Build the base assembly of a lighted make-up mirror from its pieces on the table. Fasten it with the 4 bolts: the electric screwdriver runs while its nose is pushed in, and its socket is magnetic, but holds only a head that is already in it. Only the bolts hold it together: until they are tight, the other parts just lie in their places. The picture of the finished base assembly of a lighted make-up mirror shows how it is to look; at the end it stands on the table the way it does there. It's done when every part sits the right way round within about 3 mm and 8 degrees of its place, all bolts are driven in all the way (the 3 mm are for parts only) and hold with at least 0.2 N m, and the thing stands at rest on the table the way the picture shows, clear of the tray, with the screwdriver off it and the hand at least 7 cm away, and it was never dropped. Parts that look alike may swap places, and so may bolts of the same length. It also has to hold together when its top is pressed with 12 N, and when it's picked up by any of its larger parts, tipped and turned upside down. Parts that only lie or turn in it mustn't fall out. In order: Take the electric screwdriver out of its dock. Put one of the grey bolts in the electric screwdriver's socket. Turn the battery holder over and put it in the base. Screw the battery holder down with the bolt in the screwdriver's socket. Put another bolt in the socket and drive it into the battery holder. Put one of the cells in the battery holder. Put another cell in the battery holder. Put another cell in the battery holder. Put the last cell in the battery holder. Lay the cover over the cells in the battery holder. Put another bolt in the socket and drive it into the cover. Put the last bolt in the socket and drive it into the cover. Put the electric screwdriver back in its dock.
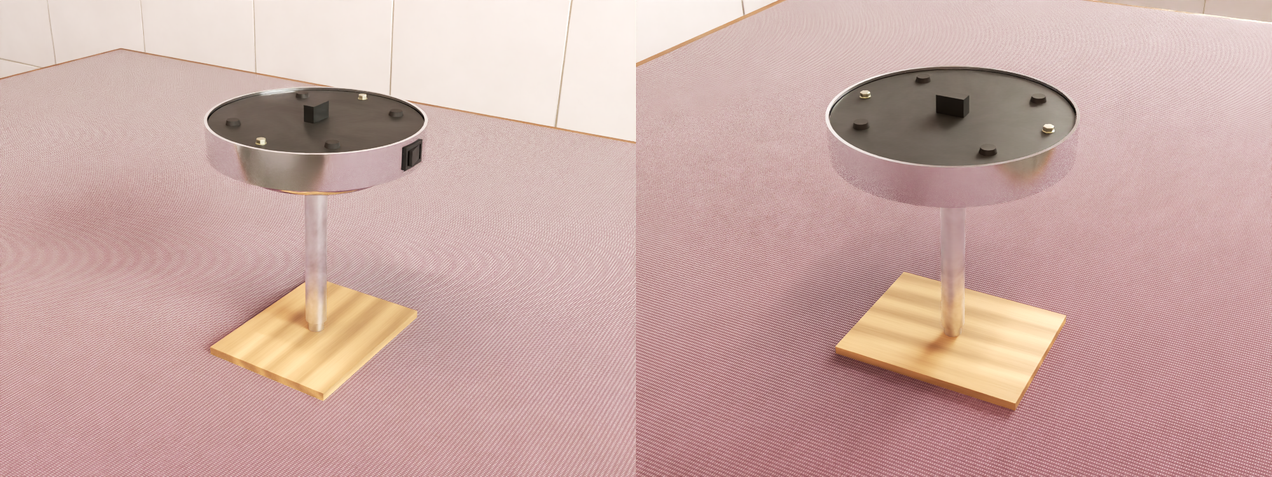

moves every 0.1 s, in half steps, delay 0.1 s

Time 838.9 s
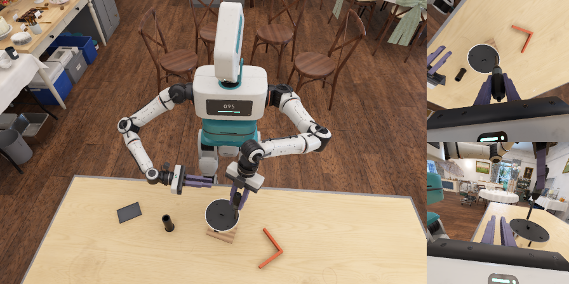C551 R493764401599511492492500400014e389743471 L516738362484595475583499444030e594697409

L500504500
L500508500
R500500500
hold
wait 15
L499502498
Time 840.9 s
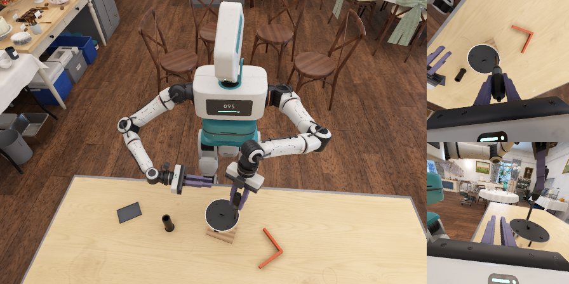C551 R493764401599511492492500400014e389743471 L516738362484595475583499444030e594697409

L499496498
L499492498
L499488498
hold
L500498500
